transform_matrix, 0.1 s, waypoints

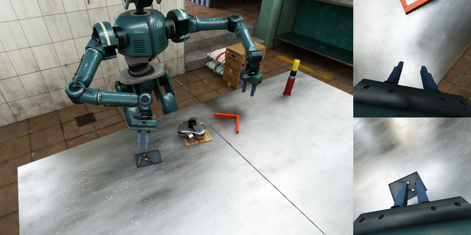R 529 -248 67, 52 -38 -77, -48 -87 11, 21. L 458 422 92, 0 1 -100, -98 -19 0, 46. Base. Camera 1256 -461 806, -70 37 -62, 49 87 -3
right matrix: 0.707 -0.481 0.518 0.529 -0.314 -0.870 -0.379 -0.248 0.633 0.105 -0.767 0.067; gripper: 0.021
left matrix: 0.195 -0.981 -0.003 0.458 -0.981 -0.195 0.006 0.422 -0.006 0.002 -1.000 0.092; gripper: 0.046
base: 0.000 0.000 0.000

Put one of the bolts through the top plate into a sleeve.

right matrix: 0.599 -0.590 0.541 0.528 -0.440 -0.807 -0.393 -0.265 0.669 -0.003 -0.743 0.060
left matrix: 0.201 -0.980 0.008 0.459 -0.980 -0.201 0.011 0.421 -0.009 -0.010 -1.000 0.092
